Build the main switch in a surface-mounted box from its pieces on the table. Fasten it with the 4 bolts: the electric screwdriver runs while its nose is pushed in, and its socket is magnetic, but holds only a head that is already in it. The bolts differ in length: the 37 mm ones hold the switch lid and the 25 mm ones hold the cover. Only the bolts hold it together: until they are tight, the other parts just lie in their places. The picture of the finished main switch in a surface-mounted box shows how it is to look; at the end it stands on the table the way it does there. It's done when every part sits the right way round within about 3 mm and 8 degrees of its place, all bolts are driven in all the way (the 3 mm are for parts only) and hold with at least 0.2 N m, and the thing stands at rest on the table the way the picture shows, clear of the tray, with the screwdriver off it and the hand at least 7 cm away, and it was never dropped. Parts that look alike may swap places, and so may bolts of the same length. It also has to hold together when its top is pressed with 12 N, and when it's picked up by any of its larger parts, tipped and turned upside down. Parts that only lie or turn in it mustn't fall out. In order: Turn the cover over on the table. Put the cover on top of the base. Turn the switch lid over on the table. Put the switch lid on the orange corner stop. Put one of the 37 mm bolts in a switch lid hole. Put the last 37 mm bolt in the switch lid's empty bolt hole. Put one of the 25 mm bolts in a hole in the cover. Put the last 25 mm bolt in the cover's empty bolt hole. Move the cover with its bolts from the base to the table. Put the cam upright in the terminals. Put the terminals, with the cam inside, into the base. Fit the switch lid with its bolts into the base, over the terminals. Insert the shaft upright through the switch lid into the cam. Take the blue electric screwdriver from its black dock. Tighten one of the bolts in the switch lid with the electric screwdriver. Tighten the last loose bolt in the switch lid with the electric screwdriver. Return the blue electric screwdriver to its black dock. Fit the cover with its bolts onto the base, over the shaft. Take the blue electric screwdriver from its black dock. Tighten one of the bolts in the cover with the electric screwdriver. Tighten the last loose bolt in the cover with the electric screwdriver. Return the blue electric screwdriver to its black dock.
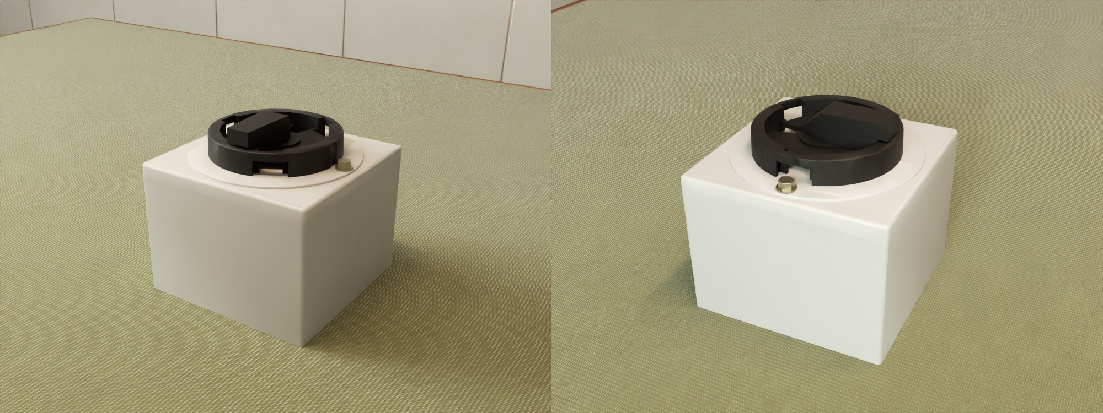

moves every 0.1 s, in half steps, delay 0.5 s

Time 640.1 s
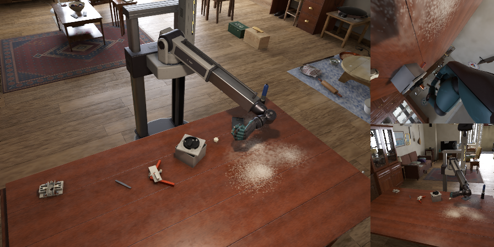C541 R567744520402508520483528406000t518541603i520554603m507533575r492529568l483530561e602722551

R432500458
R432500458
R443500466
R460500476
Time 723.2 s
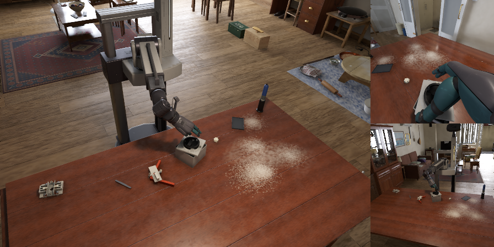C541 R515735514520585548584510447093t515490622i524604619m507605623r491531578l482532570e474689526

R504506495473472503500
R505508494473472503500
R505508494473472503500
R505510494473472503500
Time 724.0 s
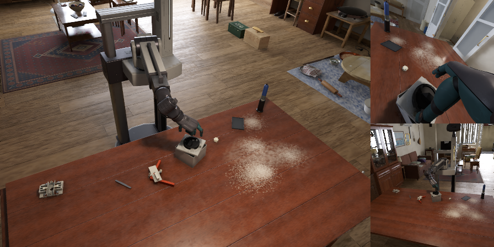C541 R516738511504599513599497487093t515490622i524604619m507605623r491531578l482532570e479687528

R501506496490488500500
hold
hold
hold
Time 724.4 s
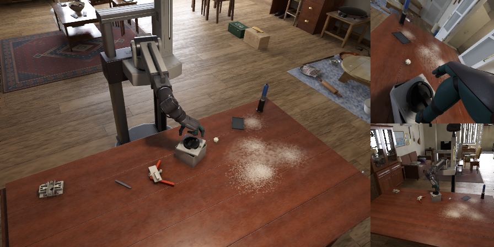C541 R517740509501600495600499507093t515490622i524604619m507605623r491531578l482532570e481688529

hold
hold
hold
hold
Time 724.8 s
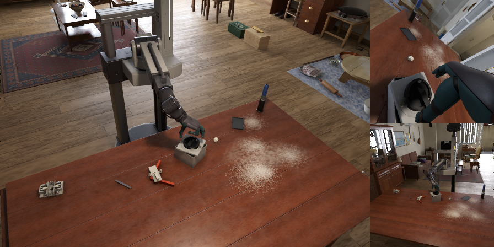C541 R517741509502600491599499512093t515490622i524604619m507605623r491531578l482532570e481688530

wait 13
R501502498
R501512498
R500522500500500503500
R500532500500502503500
R500534500
R500528500
R500518500
R500508497
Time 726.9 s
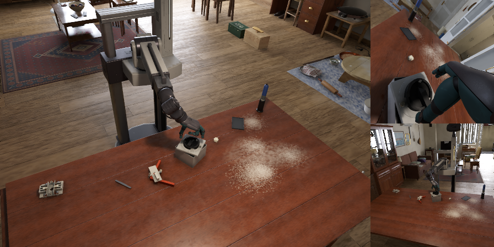C541 R517744509500600491599501512093t515490622i524604619m507605623r491531578l482532570e482690530

hold
hold
hold
hold
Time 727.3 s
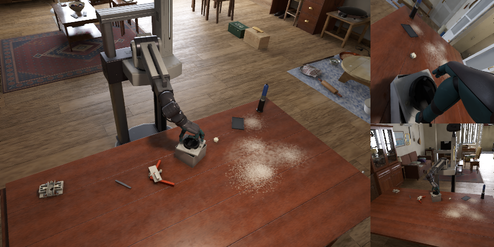C541 R517749509500600491599501511093t515490622i524604619m507605623r491531578l482532570e482695530

hold
R500502500
R500506500
R501508498
R500508497
R500510497
R500510497
R500510500
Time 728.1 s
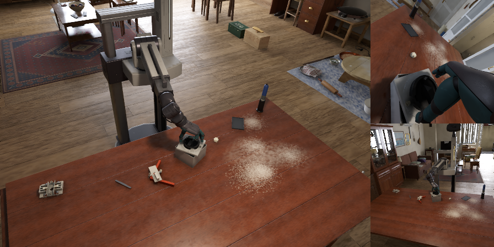C541 R517749509500600491599501511093t515490622i524604619m507605623r491531578l482532570e482695530

R500510500
R500510497
R500508497
R498506499
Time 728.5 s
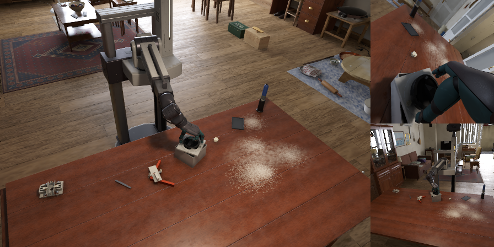C541 R517751509500600491599501511093t515490622i524604619m507605623r491531578l482532570e482697530

R500506500
hold
hold
hold
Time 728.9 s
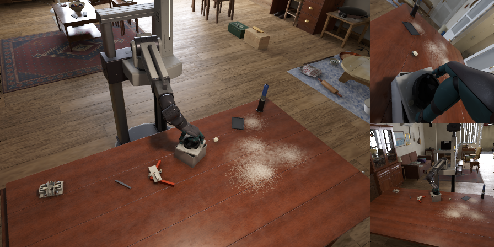C541 R517754509500600491599501511093t515490622i524604619m507605623r491531578l482532570e482699530

hold
hold
Rt500501500
R500500497m499501500
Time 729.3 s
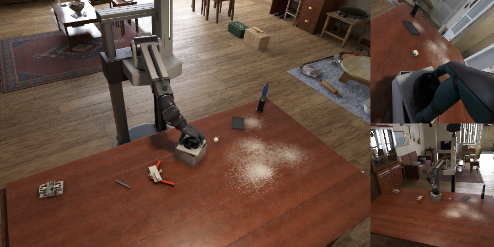C541 R517754509500600491599501511093t515490622i524604619m506605623r491531578l482532570e482699530

R500498497i500499500
Rt500504500i500496501m500496500
Rt500505500m500495500
Ri500497501
Rt500503500m500497500
Rt500501500i500498501m501500500
Rt500506501i499495501m500497500r500500498l501500500
R500498500t500512501i499480503m500494500r500499496l501499496
Rt500516502i499478503m500493501l502499496
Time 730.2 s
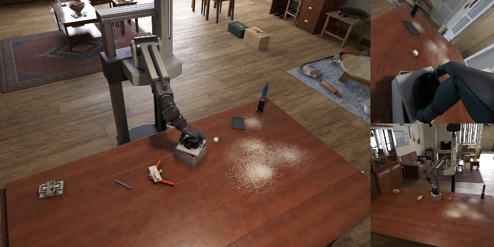C541 R517754509500600491599501511090t515495622i524600620m506601623r491531578l482532570e482699530

Rt501515501i499481502r500499496
Rt501510501i499487501m500499500r500499496l502500496
Rt502518501i499487501m500499500r500499496l501499496
Rt503529500i499482501m500493500r500499496
Rt503538498i498478501m500488500r500499496l501500497
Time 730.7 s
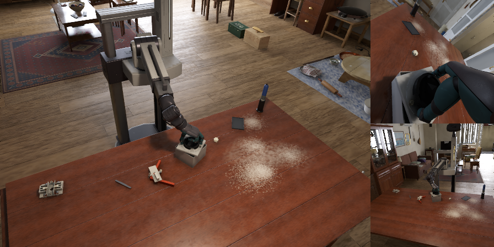C541 R517754509500600491599501511084t515497622i524595621m506597623r491531576l482532568e482699530

Rt503536498r500499496l501500497
Rt503536498r500499496
Rt503535498r500499496l500500498
Rt503534498r500500496l500500498
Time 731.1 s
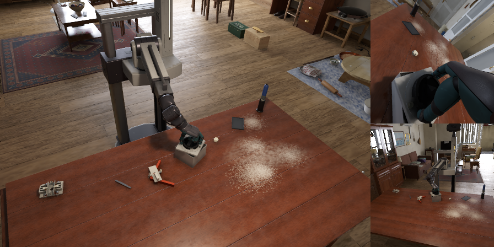C541 R517754509500600491599501511082t514496622i525593622m506594624r491529570l484530561e482699530

Rr500500496
Rl500501499
Rr500500497
hold
Rt504534499
Rr500501498
hold
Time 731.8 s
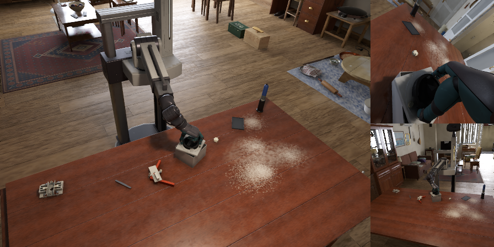C541 R517754509500600491599501511082t515496622i524593622m506594624r492528565l483531556e482699530

Rt503535498
hold
hold
hold
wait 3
